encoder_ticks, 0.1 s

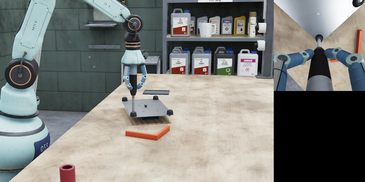R joints -19 5 110 -4 55 77, 382 129 930, 0 -1 -100, 57 -82 1, 24, tips 0 -20 146, 17 9 146, -18 11 147. Torso joints 155. Base. Camera 680 -1401 1244, -18 96 -21, 98 18 -1
1833,2101,3302,1999,2669,2923,24,0,-20,146,17,9,146,-18,11,147,155,0,0,2048

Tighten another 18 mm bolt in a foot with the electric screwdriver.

1832,2098,3299,1999,2674,2923,9,0,8,128,-17,-10,118,18,-10,118,155,0,0,2048
